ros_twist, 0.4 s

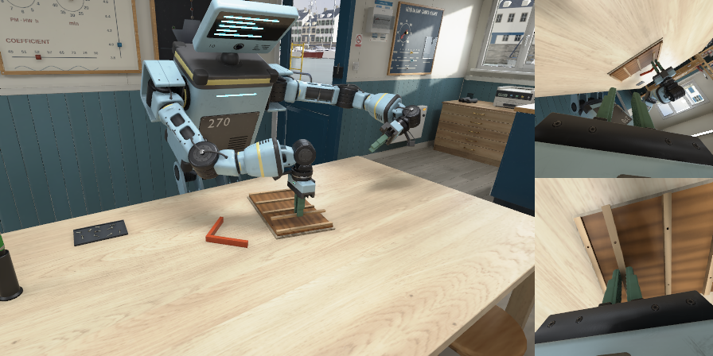R 524 29 811, 0 -1 -100, -97 25 0, 10. L 466 456 960, -17 -81 -56, 58 -54 60, 28. Base. Camera 1265 -634 1321, -76 54 -37, 57 82 3

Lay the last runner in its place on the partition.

right_twist: {linear: {x: 0.000, y: 0.001, z: -0.035}, angular: {x: 0.01, y: 0.00, z: -0.02}}
right_gripper: {position: 0.000}
left_twist: {linear: {x: 0.000, y: 0.000, z: 0.000}, angular: {x: 0.00, y: 0.00, z: 0.00}}
left_gripper: {position: 0.028}
cmd_vel: {linear: {x: 0.000, y: 0.000}, angular: {z: 0.000}}
